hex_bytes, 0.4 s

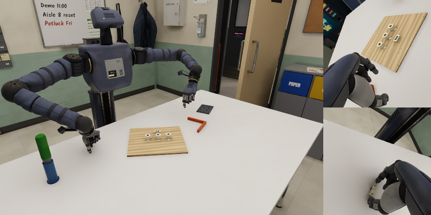R -374 609 850, 0 100 0, -19 0 98, 21, tips 15 24 124, 14 76 126, 6 43 74, -10 41 66, -22 39 59. L 155 481 1135, 0 100 0, 45 0 89, 32, tips 15 -14 124, 15 -79 125, 6 -43 74, -10 -41 66, -21 -39 59. Camera 624, 0 41 91, 100 0 0

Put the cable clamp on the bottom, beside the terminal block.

80780073E800800800D7380080E8008077E17FD800800800800800800800800800800800800800800800AA3800800800800800800800800800800800800800800800
